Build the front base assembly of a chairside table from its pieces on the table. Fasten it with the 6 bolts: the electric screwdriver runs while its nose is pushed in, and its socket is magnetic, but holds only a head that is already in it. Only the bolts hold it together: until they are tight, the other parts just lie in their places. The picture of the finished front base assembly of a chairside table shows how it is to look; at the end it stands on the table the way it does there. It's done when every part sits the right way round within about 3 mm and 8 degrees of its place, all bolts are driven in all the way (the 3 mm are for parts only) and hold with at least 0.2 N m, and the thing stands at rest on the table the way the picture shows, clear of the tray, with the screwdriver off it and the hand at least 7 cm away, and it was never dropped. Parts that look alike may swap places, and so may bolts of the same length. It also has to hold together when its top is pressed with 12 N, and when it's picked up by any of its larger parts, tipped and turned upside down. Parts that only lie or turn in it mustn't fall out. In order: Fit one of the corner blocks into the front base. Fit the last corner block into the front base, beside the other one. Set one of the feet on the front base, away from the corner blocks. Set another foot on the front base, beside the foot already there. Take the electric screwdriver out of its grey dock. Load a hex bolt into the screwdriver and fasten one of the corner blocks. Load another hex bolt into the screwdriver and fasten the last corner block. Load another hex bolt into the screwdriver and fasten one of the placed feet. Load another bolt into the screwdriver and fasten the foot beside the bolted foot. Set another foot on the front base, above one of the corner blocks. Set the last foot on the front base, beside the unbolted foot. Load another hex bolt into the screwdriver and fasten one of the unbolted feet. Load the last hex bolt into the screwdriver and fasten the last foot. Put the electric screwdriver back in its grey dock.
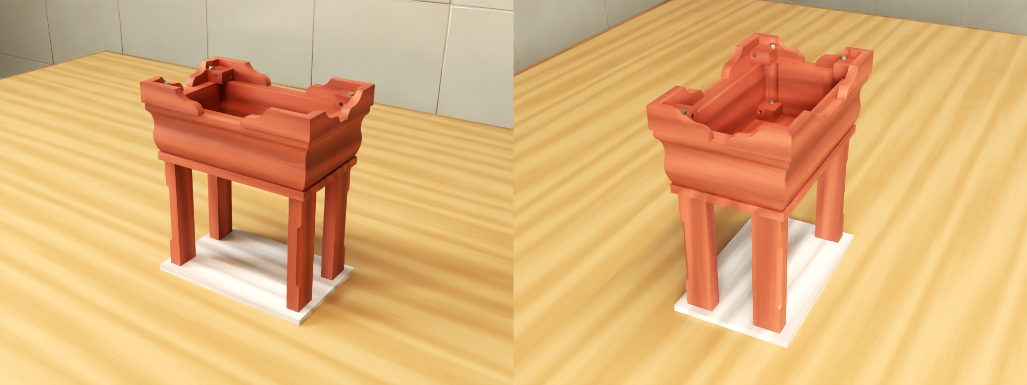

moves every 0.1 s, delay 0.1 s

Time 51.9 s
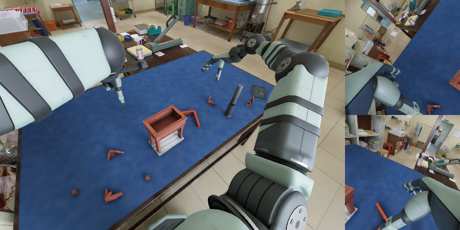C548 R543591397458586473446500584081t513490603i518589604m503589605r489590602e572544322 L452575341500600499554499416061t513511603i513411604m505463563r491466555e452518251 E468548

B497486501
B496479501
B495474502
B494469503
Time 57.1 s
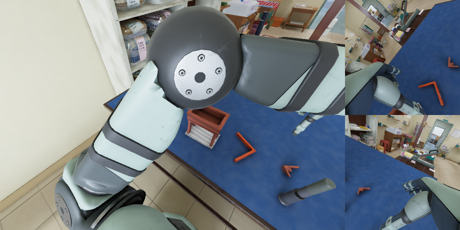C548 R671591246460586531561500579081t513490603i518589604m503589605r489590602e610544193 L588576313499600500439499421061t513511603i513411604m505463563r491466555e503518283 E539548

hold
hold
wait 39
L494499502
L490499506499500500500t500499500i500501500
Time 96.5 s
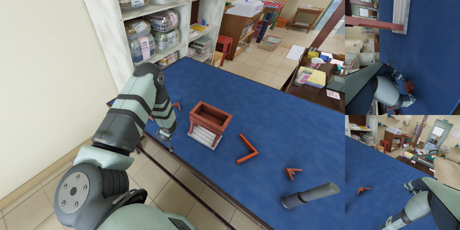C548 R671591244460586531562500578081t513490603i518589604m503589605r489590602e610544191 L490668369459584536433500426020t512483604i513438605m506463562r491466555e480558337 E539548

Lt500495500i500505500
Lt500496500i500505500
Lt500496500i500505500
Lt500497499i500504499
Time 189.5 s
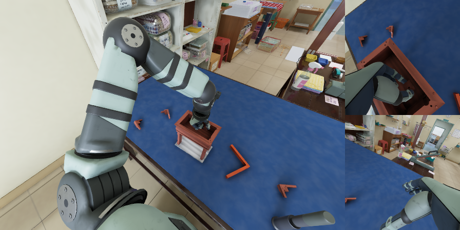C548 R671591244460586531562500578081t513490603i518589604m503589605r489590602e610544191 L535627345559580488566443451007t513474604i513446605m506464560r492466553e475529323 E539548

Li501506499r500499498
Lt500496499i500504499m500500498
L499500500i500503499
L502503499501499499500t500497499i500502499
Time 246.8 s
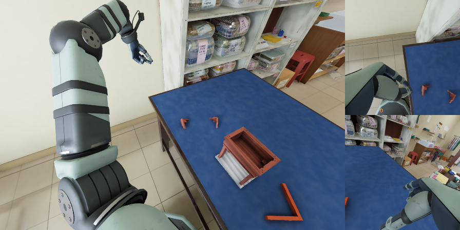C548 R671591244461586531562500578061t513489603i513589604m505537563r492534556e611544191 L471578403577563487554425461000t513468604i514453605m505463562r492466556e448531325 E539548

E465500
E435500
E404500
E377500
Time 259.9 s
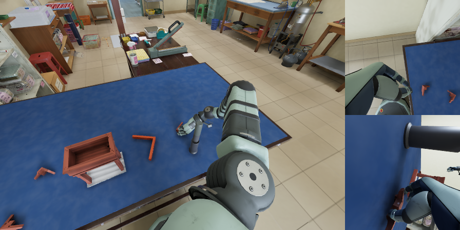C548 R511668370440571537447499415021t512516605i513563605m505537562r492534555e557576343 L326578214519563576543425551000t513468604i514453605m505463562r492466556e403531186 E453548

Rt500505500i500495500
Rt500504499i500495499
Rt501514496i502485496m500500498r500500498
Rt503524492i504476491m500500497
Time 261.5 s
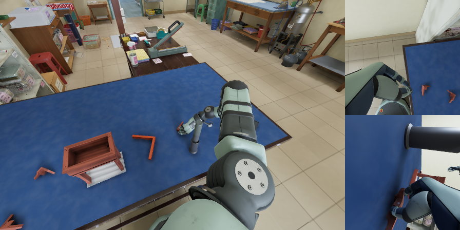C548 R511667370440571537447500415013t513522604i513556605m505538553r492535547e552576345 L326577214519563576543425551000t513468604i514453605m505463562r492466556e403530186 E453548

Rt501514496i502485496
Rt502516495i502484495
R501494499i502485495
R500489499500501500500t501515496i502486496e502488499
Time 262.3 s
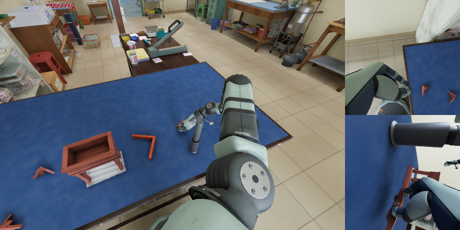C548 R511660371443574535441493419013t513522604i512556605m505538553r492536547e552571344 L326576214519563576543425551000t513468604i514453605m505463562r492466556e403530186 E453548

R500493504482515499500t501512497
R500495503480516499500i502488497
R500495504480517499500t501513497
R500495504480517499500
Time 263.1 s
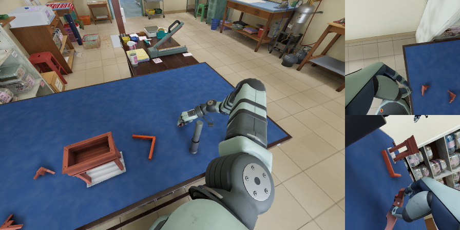C548 R511658374458590508412462471013t513522604i513556605m505538553r492536547e562573341 L326577214519563576543425551000t513468604i514453605m505463562r492466556e403531186 E453548

R501498503481516499500t500510497i501490497
R501499504481516499500t500511498i501489497
R501499504481515499500t501512497i501488496
R501499503482514499500t502515496i502486496
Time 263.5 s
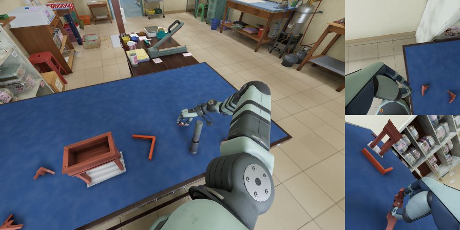C548 R511657375459591491409460506013t512521604i513556605m505538553r492536547e566574339 L326577214519563576543425551000t513468604i514453605m505463562r492466556e403531186 E453548

R501500502483514499500t502514496i502487496
R500500502484514499500
R500500502485513499500
R501501502486512499500
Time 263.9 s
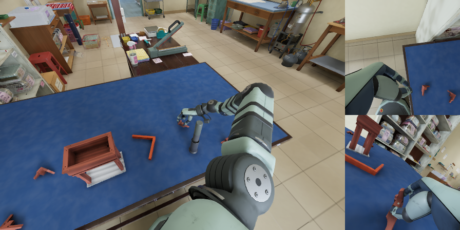C548 R511658376458587476412467535013t512521604i513556605m505538553r492536547e568575338 L326577214519563576543425551000t513468604i514453605m505463562r492466556e403531186 E453548

R502501502487511499500
R501500502487511500500
R500500502488510500500
R501502501489509499500
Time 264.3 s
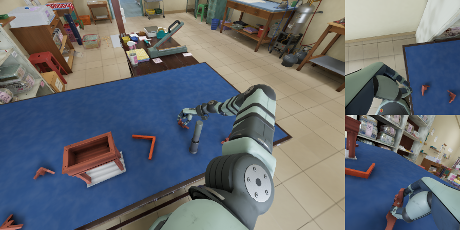C548 R511658377453582466420477556013t512521604i513556605m505538553r492536547e570576337 L326577214519563576543425551000t513468604i514453605m505463562r492466556e403531186 E453548

R501502501490508499500
R501501501490508499500
R501501501491508499500t501514496
R501502501492507500500
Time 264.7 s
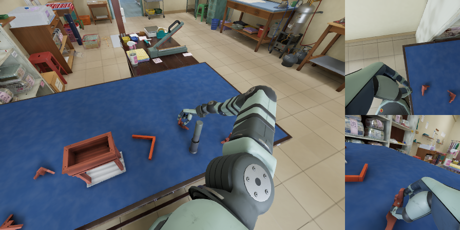C548 R511659378450577459428489568013t512521604i513556605m505538553r492536547e571576337 L326577214519563576543425551000t513468604i514453605m505463562r492466556e403531186 E453548

R501503501493506500500
R502504500493506499500
R501504501494505500500
R501505501495504500500
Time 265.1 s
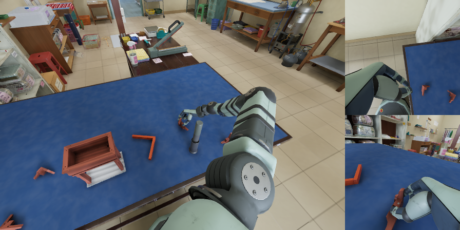C548 R511661379446572456435497576013t512521604i513556605m505538553r492536547e571578336 L326577214519563576543425551000t513468604i514453605m505463562r492466556e403531186 E453548

R501507500
R500507500
R500506499
R500504498
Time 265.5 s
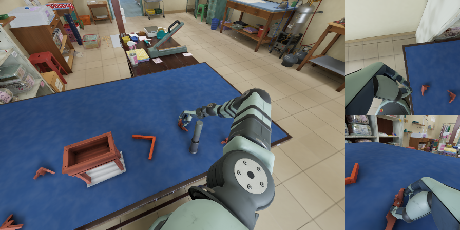C548 R512664379445571455436500577013t512521604i513556605m505538553r492536547e569580338 L326577214519563576543425551000t513468604i514453605m505463562r492466556e403531186 E453548

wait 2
Ri502486496
Rt501515496
hold
Rt500514496i502487496
Rt500507499i501494499
Rt501500500i500499500
Rt500499500i500501500
hold
Rt500499500i500501500
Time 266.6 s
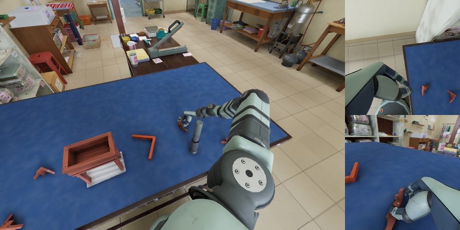C548 R512665379445571455436500577016t512520604i512558605m505538553r492536547e568581338 L326577214519563576543425551000t513468604i514453605m505463562r492466556e403531186 E453548

Rt500499500i500501500
Rt500495500i500505500m500500501r500500501
Rt500493500i500508500m500499504r500499504
Rm500500505r500498505
Rm500500505r500498506
Rm500500505
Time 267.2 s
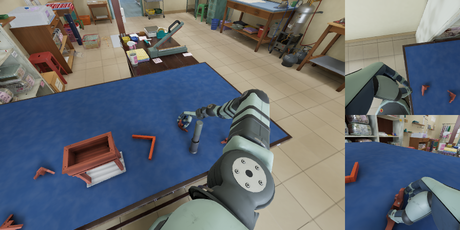C548 R512665379445571455436500577025t512514604i512565605m505537556r492535550e568581338 L326577214519563576543425551000t513468604i514453605m505463562r492466556e403531186 E453548

Rm500499504r500500503
Rm500499503
hold
Rm500500501
R501499499
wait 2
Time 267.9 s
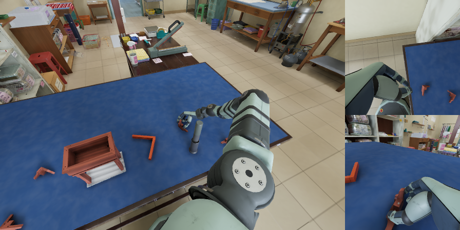C548 R512665379445571455436500577027t512512604i512566605m505536562r492534555e568581338 L326577214519563576543425551000t513468604i514453605m505463562r492466556e403531186 E453548

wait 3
R502497501
R505494503
R508489505
R512484508
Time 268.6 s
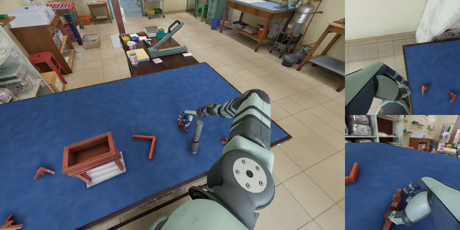C548 R513663380445571455436500577027t512512604i512566605m505536562r492534555e569581338 L326577214519563576543425551000t513468604i514453605m505463562r492466556e403531186 E453548

R509482507
R504484503501500499500
R499485499502500498500e500483500
R499485497502500498500 Le499501502
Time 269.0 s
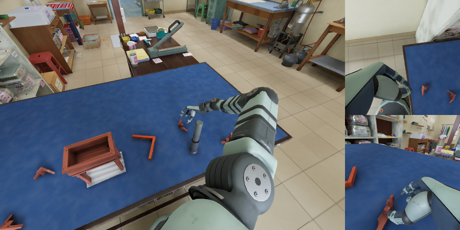C548 R516657383446571456437500577027t512512604i512566605m505536562r492534555e572578336 L326577214519563576543425551000t513468604i514453605m505463562r492466556e403531186 E453548

R500484497502499498500
R499483498503500496500
R495477496508500490500
R493474492512500484500
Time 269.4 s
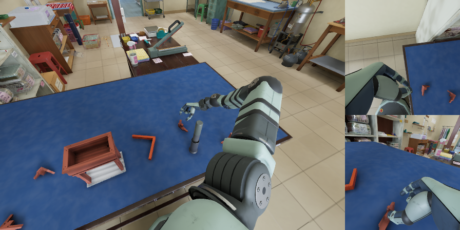C548 R515650382450577459436500577027t512512604i512566605m505536562r492534555e570568336 L326577214519563576543426551000t513468604i514453605m505463562r492466556e403531186 E453548

R492476491515500481500
R492482490516500480500
R491488490516500480500
R491492491516500480500
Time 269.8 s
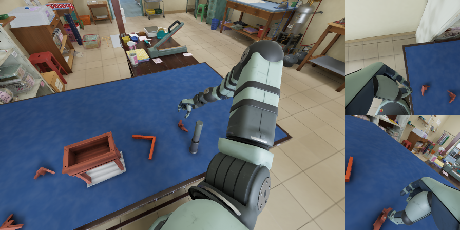C548 R512641380475595480437499577027t512512604i512566605m505536562r492534555e555542335 L326577214519563576543425551000t513468604i514453605m505463562r492466556e403531186 E453548

R490494491516500480500
R490496490516500480500
R490498490516500480500
R491501491516500480500
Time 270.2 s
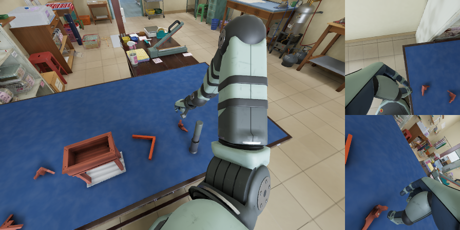C548 R509640376505600505437499577027t512512604i512566605m505536562r492534555e536529330 L326577214519563576543425551000t513468604i514453605m505463562r492466556e403531186 E453548

R491504492516500480500
R490507492515500480500
R491511492516500480500
R492516492516500480500
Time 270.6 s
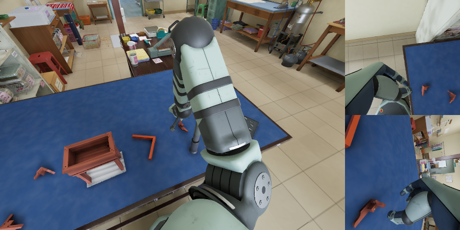C548 R505642374534590528436500577027t512512604i512566605m505536562r492534555e509529325 L326577214519563576543425551000t513468604i514453605m505463562r492466556e403531186 E453548

R493523493514500483500
R494528495512500487500e450557489
R498525498507500492500
R502518501503501497500
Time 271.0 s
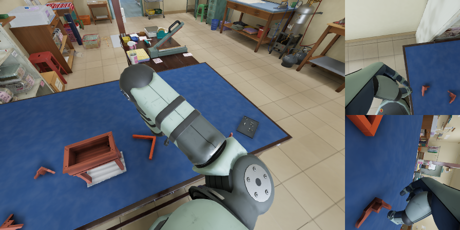C548 R503652371552573544436500576027t512512604i512566605m505536562r492534555e481549318 L326577214519562576543425551000t513468604i514453605m505463562r492466556e404531186 E453548

R504510501
hold
hold
hold
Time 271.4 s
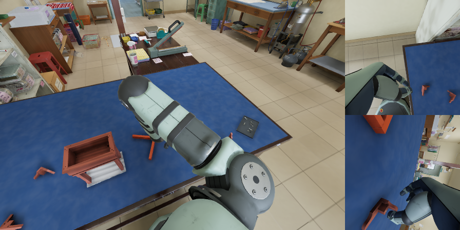C548 R503655371554571545436500577027t512512604i512566605m505536562r492534555e478556318 L326577214519563576543425551000t513468604i514453605m505463562r492466556e404530186 E453548

hold
hold
hold
hold
hold
hold
hold
hold
R501500500
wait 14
R502500501
R505503503500500499500
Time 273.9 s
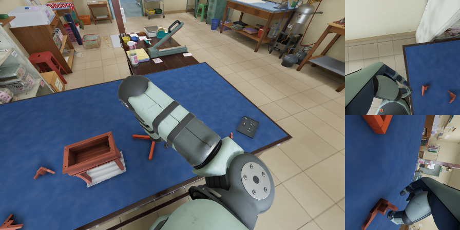C548 R503655372554571545436500577027t512512604i512566605m505536562r492534555e478556318 L326577214519563576543425551000t513468604i514453605m505463562r492466556e404531186 E453548

R508507506
R510509508
R511510508
R510509507
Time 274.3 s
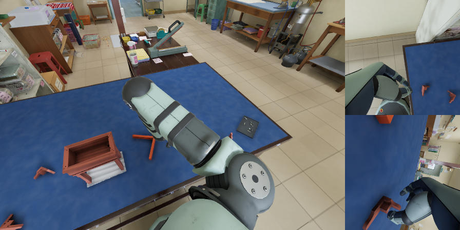C548 R506658375555571545436500577027t512512604i512566605m505536562r492534555e479559320 L326577214519563576543425551000t513468604i514453605m505463562r492466556e404531186 E453548

R509509506500500499500
R508508505
R507507504
R506506504
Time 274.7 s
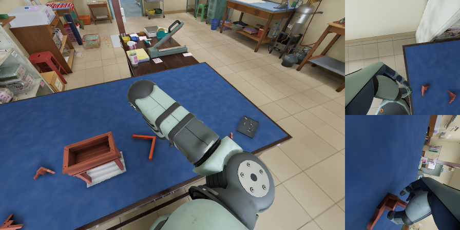C548 R510662377555570545437501577027t512512604i512566605m505536562r492534555e481563323 L326577214519563576543425551000t513468604i514453605m505463562r492466556e404531186 E453548

R505505503
R504504502
R503502501t500502500i500498500
R503501501t500506500i500494500
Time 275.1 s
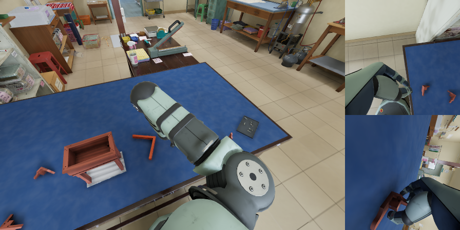C548 R511664378555570545436501577027t512512604i512566605m505536562r492534555e481565325 L326577214519563576543425551000t513468604i514453605m505463562r492466556e404531186 E453548

R502500500t500509500i500491500
Rt500504500i500495500
Rt500504500i500495500
Rt500503500
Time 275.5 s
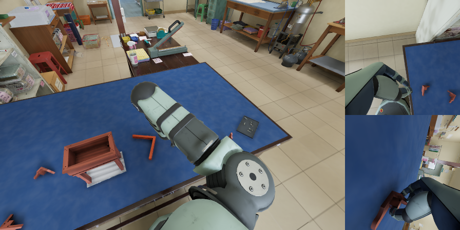C548 R511664379555570545436501577015t512519604i512558605m505536562r492534555e482566325 L326577214519563576543425551000t513468604i514453605m505463562r492466556e404531186 E453548

Rt500499500i500499500
Rt501511497i502487496m500500499r500500499
Rt503522493i504477492m500500497r500500497
Rt503526491i504475490
Rm500500497
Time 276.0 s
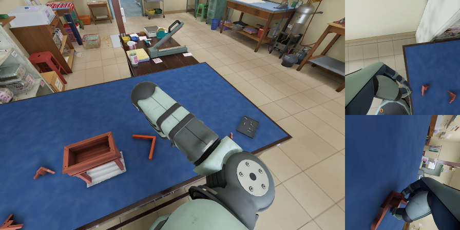C548 R511664379555570545436501577012t513521604i514555605m505536560r492534553e482566325 L326577214519563576543425551000t513468604i514453605m505463562r492466556e404531186 E453548

Rt502526491i502475490m500500497r500500498
Rt502524491i501476490r500500498
Rt503522492i501477491m500500497r500500498
Rt503519494i500480493r500500498
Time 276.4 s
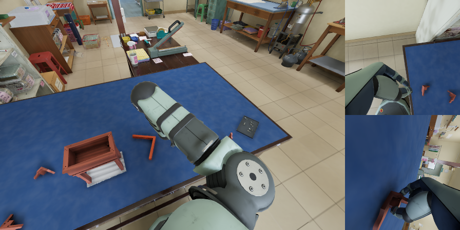C548 R511664379555570545436500577011t512522604i516556605m505536557r492534551e482565325 L326577214519563576543425551000t513468604i514453605m505463562r492466556e404531186 E453548

Rt503516495i498483494m500500498r500500498
Rm500500498r500501498
Rt503514496i500484495r500501498
Rt502512497i500487496m500501498
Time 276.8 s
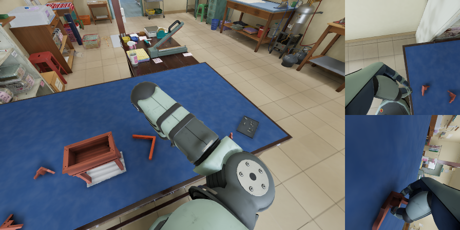C548 R511664378555570545436501577012t512522604i514556605m505537554r492535548e482566325 L326577214519563576543425551000t513468604i514453605m505463562r492466556e404531186 E453548

Rt502509498i501489497r500501499
Rt502508498i502491497
hold
Rt501511497i501490497
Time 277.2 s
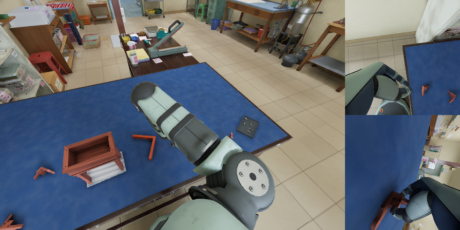C548 R511664379555570545436501577014t512521604i513556605m505537553r492536547e482566325 L326577214519563576543425551000t513468604i514453605m505463562r492466556e404531186 E453548

Rt501517495i502484495
Rt502525491i503476491
Rt503527490i504474489
R501500500
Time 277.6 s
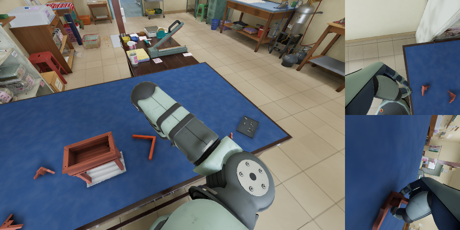C548 R511664379555570545436501577012t511522603i519555605m505538553r492536547e482566325 L326577214519563576543425551000t513468604i514453605m505463562r492466556e404531186 E453548

Rt506527490i498473488
Ri502474488
Rt507523492i502478491
Rt506520494i501481493
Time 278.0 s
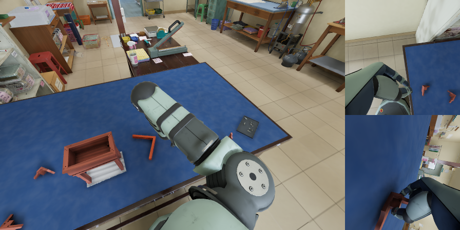C548 R511664379555570545436501577012t510522604i514555605m505538553r492536547e482566325 L326577214519563576543425551000t513468604i514453605m505463562r492466556e404531186 E453548

Rt505516496i499485495
Rt505515496
Rt504513497i501488497
Rt503512497i502490497
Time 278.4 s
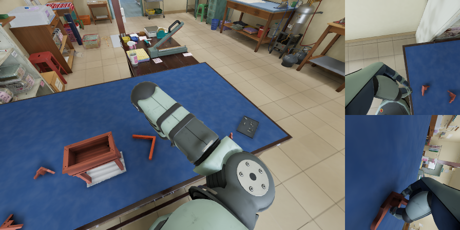C548 R511664379555570545436501577013t513521604i513555605m505537553r492536547e482566325 L326577214519563576543425551000t513468604i514453605m505463562r492466556e404531186 E453548

Rt502510498i501492498
Rt502509498i501492498
Rt502511498i501491498
Rt501512497i501490497 E503500
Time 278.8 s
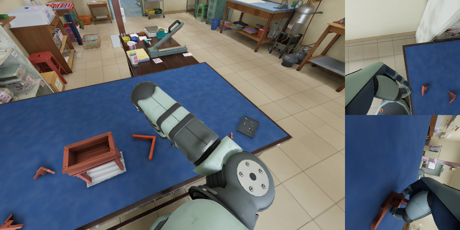C548 R511664379555570545436501577014t513521604i513556605m505537553r492536547e482566325 L326577214519563576543425551000t513468604i514453605m505463562r492466556e404531186 E453548

E519500
E548500
Ri502489497 E582500
E611500
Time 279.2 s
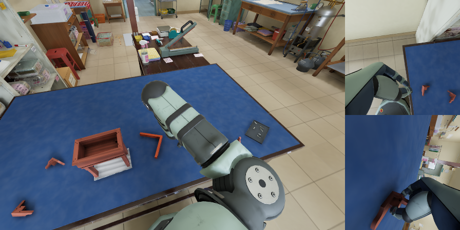C548 R529664376560570538446501584013t513521604i512556605m505537553r492536547e493565326 L326577235528563573548425546000t513468604i514453605m505463562r492466556e399531198 E460548

E629500
E633500
E621500
Rt501511497 E596500
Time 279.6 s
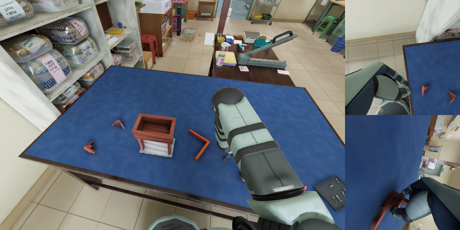C548 R600664340571570501498501600013t513521604i513556605m505537553r492536547e544565316 L353577325562563548565425514000t513468604i514453605m505463562r492466556e397531255 E492548

E561500
Rt500511497
hold
hold
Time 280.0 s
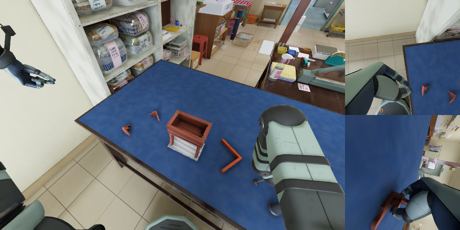C548 R626664310569570482524501597013t512521604i513556605m505537553r492536547e565565302 L384577361572563530566425496000t513468604i514453605m505463562r492466556e407531282 E507548

hold
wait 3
Rt501516496i502484495
Rt501517495i502483494
R501498499i503483494
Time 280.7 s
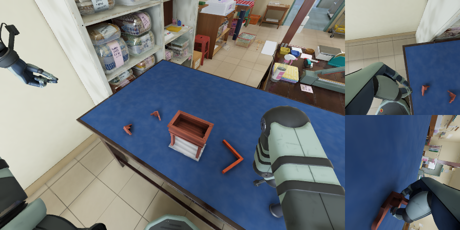C548 R626664309569570482525501597013t512521604i513556605m505537553r492536547e565565301 L384577362572563529566425495000t513468604i514453605m505463562r492466556e407531283 E507548

R501493499
R499487499
R494481500t502518495i502483494
R489476502500500501500i502482494
